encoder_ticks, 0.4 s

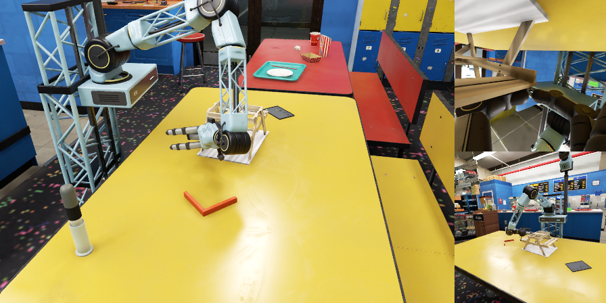R joints 6 64 -29 104 34 103 71, 435 -95 121, -62 76 -22, -76 -65 -9, 4, tips 0 -15 158, 30 124 157, 0 12 160, -30 124 157. Torso joints 510. Base. Camera 729 -1325 729, -13 86 -49, 99 14 -1
2117,2781,1716,3234,2438,3225,2854,4,0,-15,158,30,124,157,0,12,160,-30,124,157,510,0,0,2048

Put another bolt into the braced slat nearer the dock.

2116,2755,1719,3229,2421,3245,2846,4,0,-15,158,30,125,157,0,12,160,-30,125,157,510,0,0,2048
